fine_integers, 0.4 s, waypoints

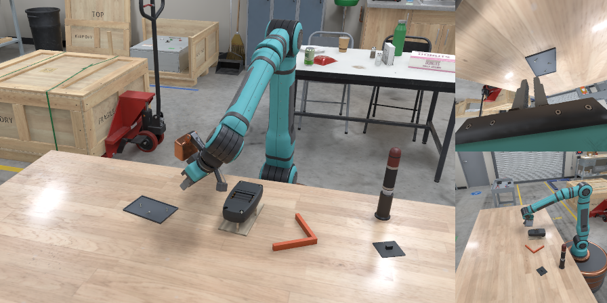R 588 -210 116, -22 -58 -78, 93 -36 0, 12. Camera 1648 191 787, -87 -23 -44, -26 97 1
58801,-21013,11621,21869,15038,-7696,1221

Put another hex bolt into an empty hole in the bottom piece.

57540,-30165,10024,27129,12221,-4342,1221
